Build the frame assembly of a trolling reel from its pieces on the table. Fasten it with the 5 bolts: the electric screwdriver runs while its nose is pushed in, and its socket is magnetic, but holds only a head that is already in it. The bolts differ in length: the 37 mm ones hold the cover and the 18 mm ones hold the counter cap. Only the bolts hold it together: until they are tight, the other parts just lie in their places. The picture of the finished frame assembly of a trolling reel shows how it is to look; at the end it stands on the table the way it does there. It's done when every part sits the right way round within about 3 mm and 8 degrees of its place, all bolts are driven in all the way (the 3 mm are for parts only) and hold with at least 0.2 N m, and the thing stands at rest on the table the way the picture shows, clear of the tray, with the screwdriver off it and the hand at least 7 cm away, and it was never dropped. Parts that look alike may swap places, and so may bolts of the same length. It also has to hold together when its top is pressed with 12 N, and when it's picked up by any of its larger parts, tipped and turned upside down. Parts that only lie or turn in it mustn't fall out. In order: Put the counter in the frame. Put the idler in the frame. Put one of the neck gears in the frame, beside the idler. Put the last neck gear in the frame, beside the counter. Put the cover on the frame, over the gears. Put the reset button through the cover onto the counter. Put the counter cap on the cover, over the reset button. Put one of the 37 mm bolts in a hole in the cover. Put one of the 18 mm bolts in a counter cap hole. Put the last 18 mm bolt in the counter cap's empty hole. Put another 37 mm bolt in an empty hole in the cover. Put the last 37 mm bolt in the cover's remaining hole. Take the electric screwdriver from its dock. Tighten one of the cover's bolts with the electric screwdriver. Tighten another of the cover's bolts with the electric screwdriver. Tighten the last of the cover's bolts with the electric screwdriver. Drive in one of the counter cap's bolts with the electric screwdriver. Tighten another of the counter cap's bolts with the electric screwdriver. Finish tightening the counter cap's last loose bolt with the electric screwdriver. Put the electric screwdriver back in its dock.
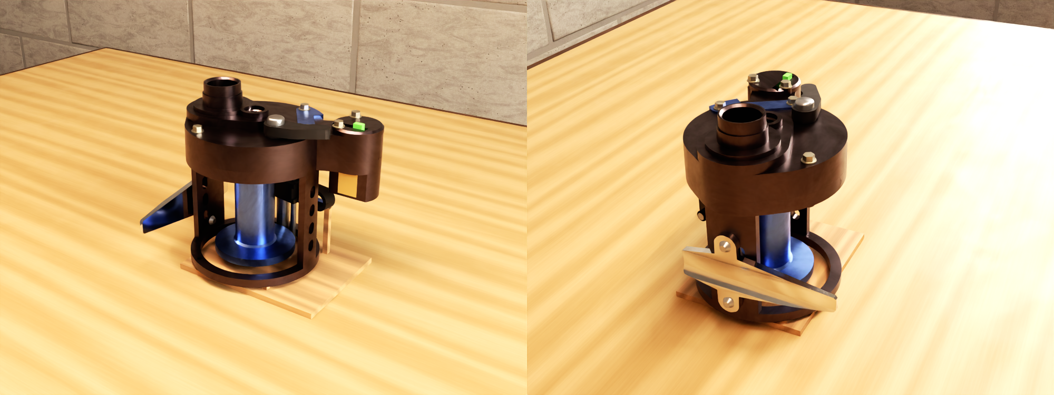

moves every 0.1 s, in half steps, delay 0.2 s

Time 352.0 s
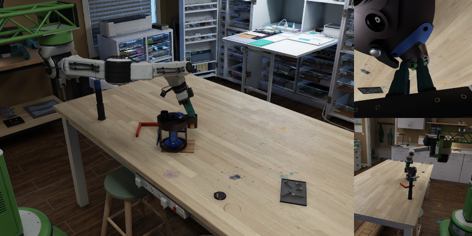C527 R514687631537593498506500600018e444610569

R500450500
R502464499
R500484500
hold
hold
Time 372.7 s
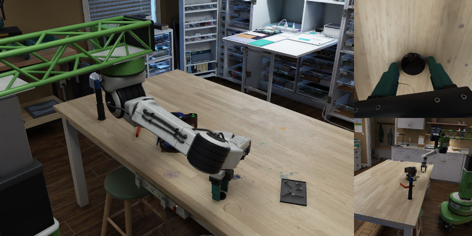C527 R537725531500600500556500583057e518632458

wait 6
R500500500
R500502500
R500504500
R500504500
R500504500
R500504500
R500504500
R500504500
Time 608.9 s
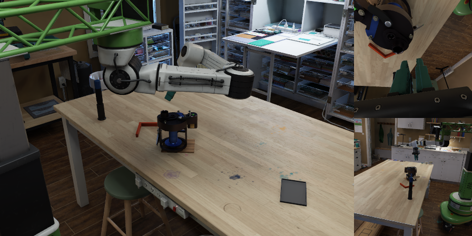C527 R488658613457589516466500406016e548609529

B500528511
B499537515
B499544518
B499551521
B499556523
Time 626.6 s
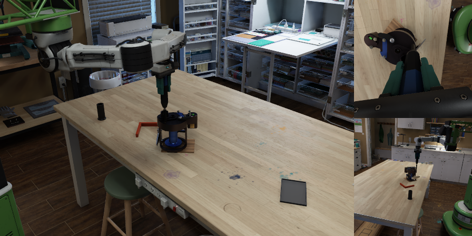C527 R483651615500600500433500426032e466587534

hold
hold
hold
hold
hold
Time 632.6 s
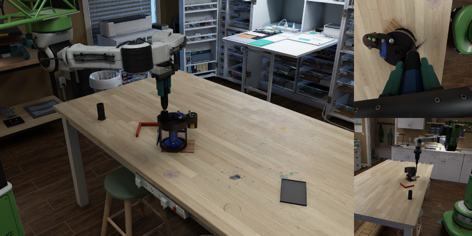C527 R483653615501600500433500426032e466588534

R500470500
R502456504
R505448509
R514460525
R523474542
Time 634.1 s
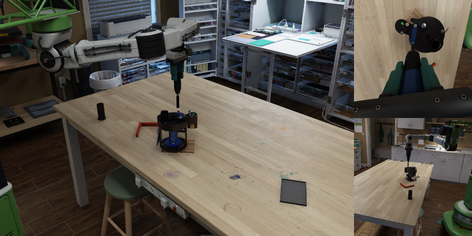C527 R498646639500600500433500426032e476584560

hold
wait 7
R501502497
R501506497
R501510497
R499510498
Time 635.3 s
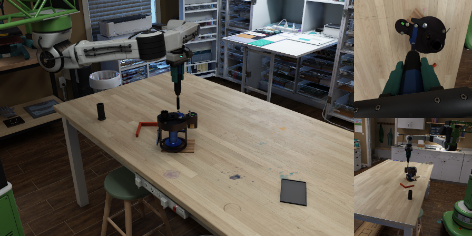C527 R498648640500600500433500426032e476585560

R499508498
R499504498
R499504498
R499504498
R499506498
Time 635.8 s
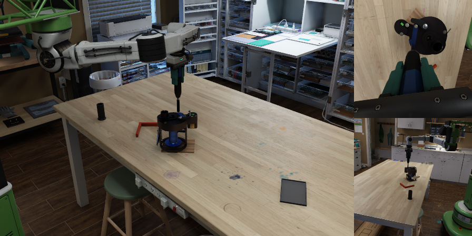C527 R498650639500600500433500426032e476587560

R499508498
R502508499
hold
hold
hold
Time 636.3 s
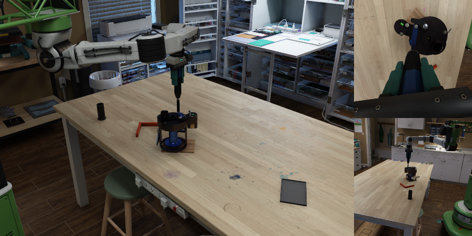C527 R498651639500600500433500426032e476587559

hold
hold
hold
hold
R499504498
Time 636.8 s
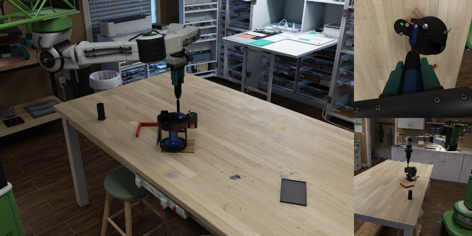C527 R498651639499600500433500426032e476587560

hold
hold
hold
hold
hold
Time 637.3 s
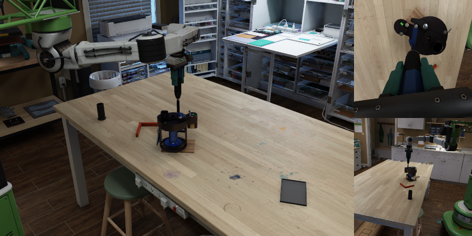C527 R498651639500600501433500426032e476587559

hold
hold
R502506499
hold
R502508499
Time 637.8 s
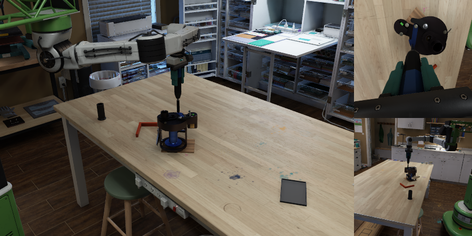C527 R498651639500600501433500426032e476587559

hold
hold
R499506498
hold
hold
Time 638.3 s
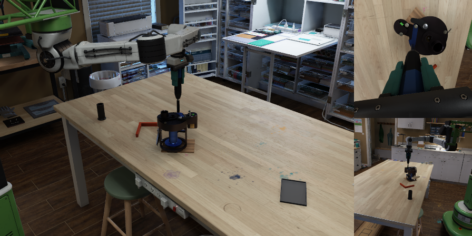C527 R498652639499600500433500426032e476588560

hold
R502506499
hold
hold
R499506498
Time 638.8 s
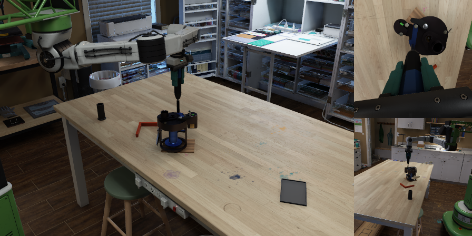C527 R498652639499600501433500426032e476588560

hold
hold
hold
R502506499
hold
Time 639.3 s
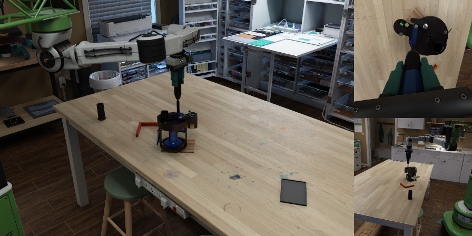C527 R498652639500600501433500426032e476588559

hold
hold
hold
hold
hold
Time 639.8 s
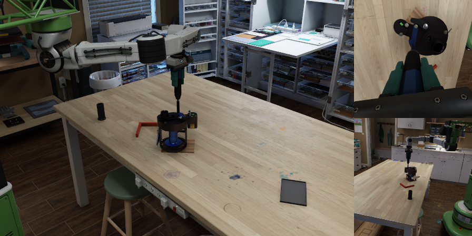C527 R498652639499600500433500426032e476588560

hold
R502506499
hold
hold
hold
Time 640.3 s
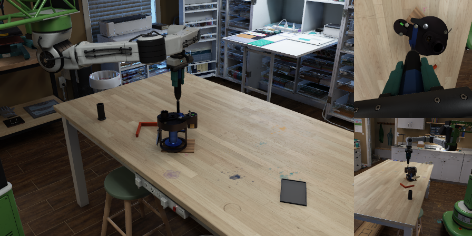C527 R498653639500600500434500425032e476588560

hold
hold
R501506497
hold
hold
R502506499
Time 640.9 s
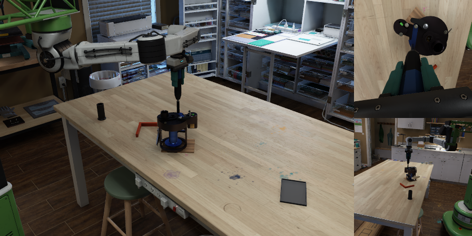C527 R498653639499600500433500426032e476588560

hold
hold
R501506497
hold
hold
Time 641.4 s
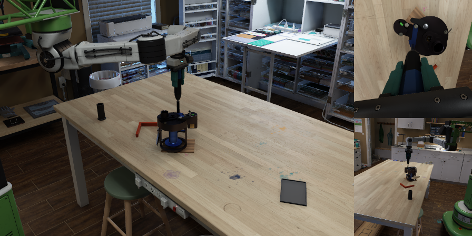C527 R498653639499600500433500426032e476588560

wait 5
R502502499
R502496499
R502484499
R503474496
R507466484
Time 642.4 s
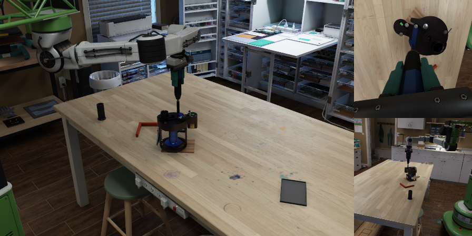C527 R498652639499600500433500426032e476588560

R516468471e493490479
R525482454
R529492445
R525498450
R518504463
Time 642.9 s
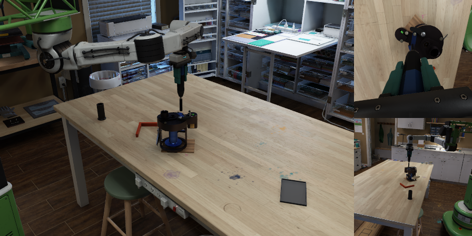C527 R502647632500600500433500426032e475586555

R510504481
hold
hold
hold
hold
hold
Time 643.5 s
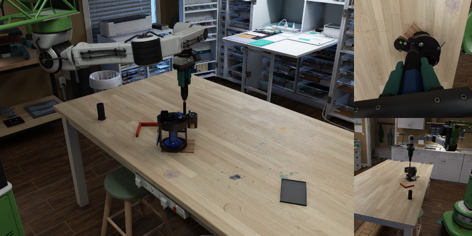C527 R506647626500600500433500426032e473586550

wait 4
R500502500
R500506500
R499510498
R499508498
R500506500
R500506500
R502508499
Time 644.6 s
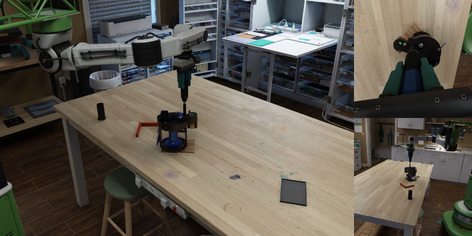C527 R506649626500600500433500426032e473587550

R502510499
R502510499
R502510499
R499510498
hold
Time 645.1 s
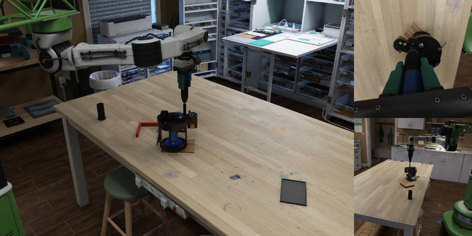C527 R506650626500600500433500426032e473588550

hold
hold
hold
hold
hold
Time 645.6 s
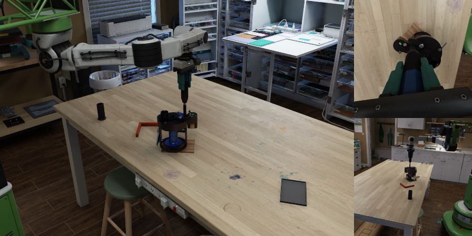C527 R506651626500600500433500426032e473588550

hold
hold
hold
hold
hold
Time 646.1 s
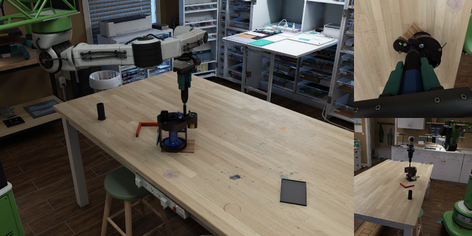C527 R506651626500600500433500426032e473588550

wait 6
R499506498
hold
hold
R500506496
hold
hold
R499506498
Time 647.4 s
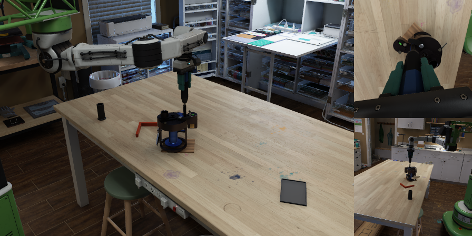C527 R506652626500600500433500426032e473589549

hold
R500506500
hold
hold
R499506498
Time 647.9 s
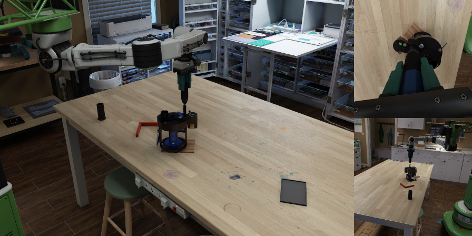C527 R506652625500600501433500426032e473589549

hold
hold
R501506497
hold
hold
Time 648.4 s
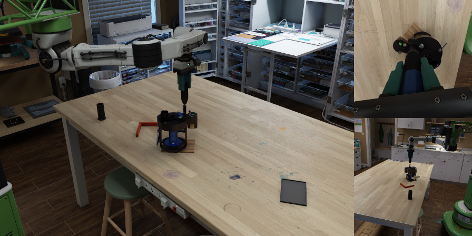C527 R506652626500600500433500426032e473589550

R499506498
hold
hold
hold
hold
